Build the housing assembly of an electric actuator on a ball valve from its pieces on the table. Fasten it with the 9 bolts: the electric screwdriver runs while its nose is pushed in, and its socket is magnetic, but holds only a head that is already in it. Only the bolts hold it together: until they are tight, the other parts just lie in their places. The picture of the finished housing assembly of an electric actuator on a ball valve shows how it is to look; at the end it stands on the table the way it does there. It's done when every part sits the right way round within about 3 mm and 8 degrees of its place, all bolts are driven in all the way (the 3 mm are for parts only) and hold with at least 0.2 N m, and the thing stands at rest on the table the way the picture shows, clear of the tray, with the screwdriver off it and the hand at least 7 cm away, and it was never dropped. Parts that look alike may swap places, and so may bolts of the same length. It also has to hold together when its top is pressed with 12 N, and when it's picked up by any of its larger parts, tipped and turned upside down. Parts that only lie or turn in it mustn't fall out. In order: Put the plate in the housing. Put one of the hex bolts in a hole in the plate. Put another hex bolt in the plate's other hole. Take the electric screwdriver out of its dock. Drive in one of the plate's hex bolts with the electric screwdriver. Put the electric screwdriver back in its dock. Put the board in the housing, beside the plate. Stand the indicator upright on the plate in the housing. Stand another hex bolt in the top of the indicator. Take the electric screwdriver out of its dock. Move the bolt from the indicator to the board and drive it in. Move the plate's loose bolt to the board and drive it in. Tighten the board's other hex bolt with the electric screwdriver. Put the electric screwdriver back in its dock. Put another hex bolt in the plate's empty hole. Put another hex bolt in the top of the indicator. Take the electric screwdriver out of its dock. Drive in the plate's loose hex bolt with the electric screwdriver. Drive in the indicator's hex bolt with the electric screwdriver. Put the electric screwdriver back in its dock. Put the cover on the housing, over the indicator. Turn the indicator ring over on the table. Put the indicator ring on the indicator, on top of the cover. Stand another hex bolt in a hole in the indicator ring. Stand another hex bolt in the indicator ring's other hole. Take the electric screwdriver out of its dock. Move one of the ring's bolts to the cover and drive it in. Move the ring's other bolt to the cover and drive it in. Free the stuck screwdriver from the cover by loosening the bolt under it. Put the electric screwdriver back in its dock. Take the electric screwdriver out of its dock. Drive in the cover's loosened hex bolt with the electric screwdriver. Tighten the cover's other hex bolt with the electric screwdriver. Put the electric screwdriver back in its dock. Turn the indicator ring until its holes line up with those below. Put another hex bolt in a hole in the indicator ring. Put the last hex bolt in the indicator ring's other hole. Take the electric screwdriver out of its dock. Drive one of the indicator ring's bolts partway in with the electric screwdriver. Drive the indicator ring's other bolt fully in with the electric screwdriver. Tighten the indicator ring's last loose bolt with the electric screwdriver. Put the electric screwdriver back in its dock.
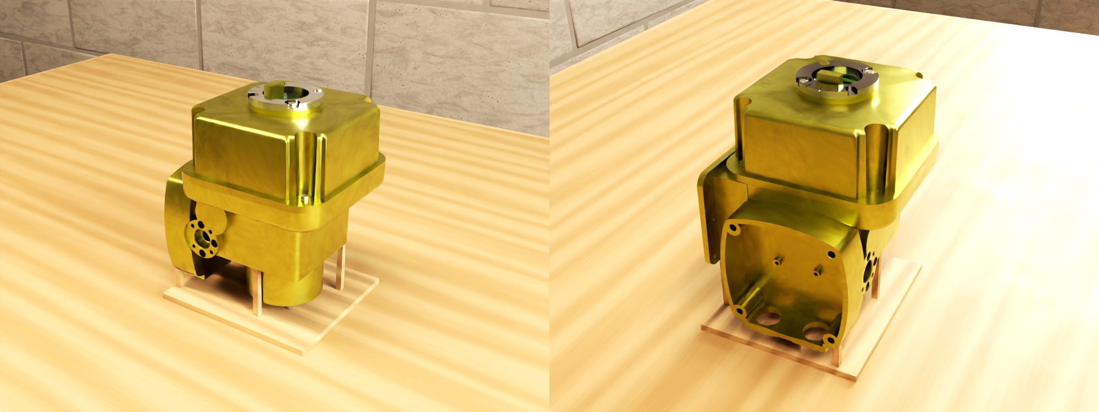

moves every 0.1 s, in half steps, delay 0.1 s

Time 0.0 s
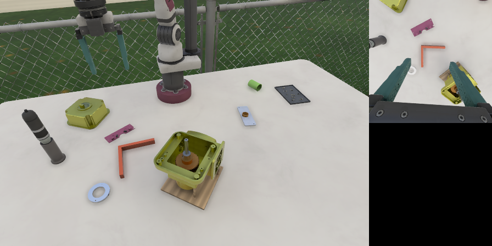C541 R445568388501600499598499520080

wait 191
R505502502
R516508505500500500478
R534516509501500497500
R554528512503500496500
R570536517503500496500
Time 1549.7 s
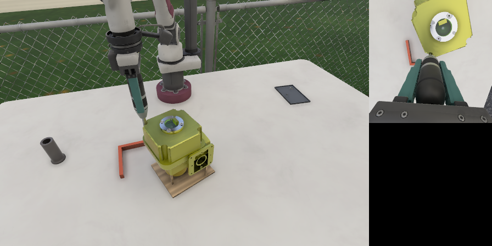C541 R470577357502600501528500404035

R505498497496402497500
R505498497496402497500
R506496499497402499500
R506498499496402497500
R506498499496402497500
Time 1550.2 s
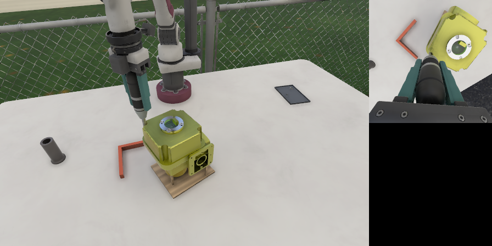C541 R470577357501600500591499460035

R505498497496402497500
R507496496496402497500
R507496496496404497500
R508498498495402496500
R508498498495402496500
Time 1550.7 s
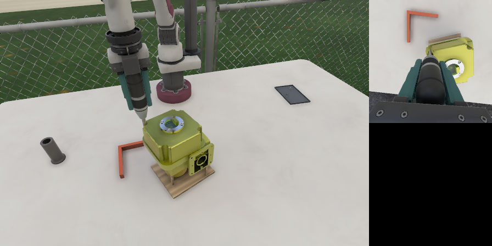C541 R469577357501600500590499544035

R508498498495402496500
R508500498497402495500
R508500498497426495500
R511498499497464495500
R511498499
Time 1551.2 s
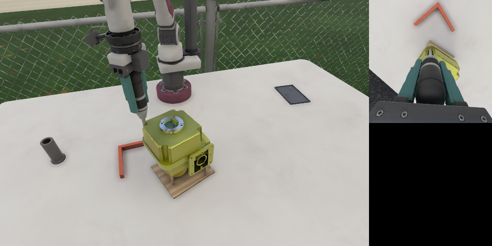C541 R470577357501600500543500590035

hold
hold
hold
hold
hold
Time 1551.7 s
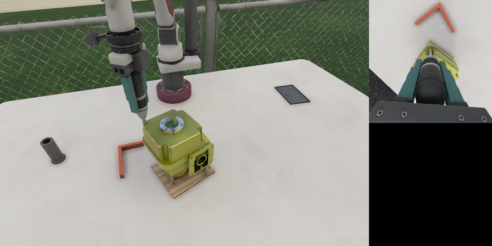C541 R470577357501600500542500591035

hold
hold
hold
R508500498496500493500
R509500500493500495500
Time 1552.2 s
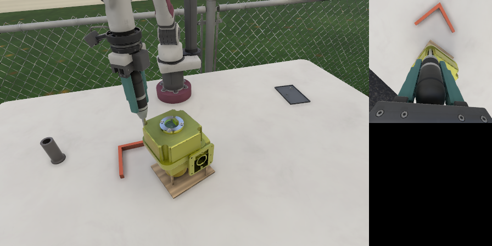C541 R469577357501600500542500591035

R511500499491500496500
R511502499490500499500
R508502498488498499500
R507500496487498498500
R506502494487500498500
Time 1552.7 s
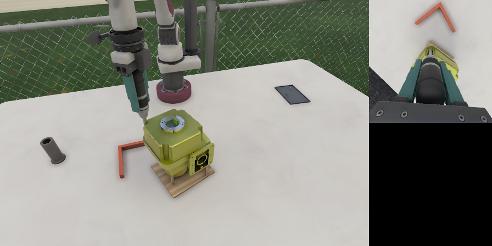C541 R470577358500600497541502591035

hold
hold
hold
hold
hold
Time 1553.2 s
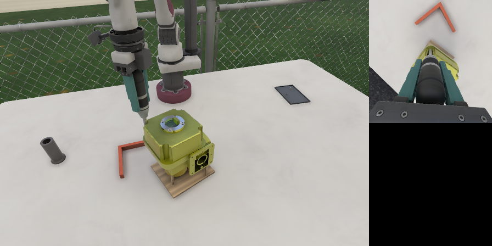C541 R470577358500600497542502591035

hold
hold
hold
hold
hold
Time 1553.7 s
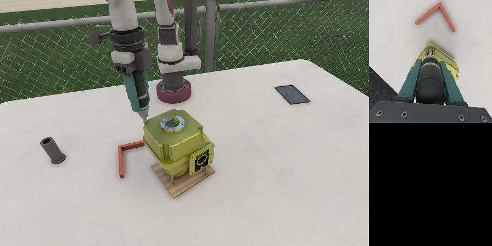C541 R470577358500600497542502591035

R504504495487500500500
R506506494
R503506494
R503508494486498499500
R503508494484498500500
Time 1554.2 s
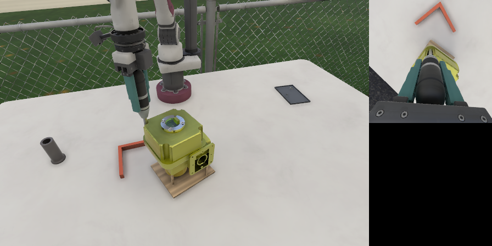C541 R470578358500600497542503591035

R505510493
R504512491483500502500
hold
hold
hold
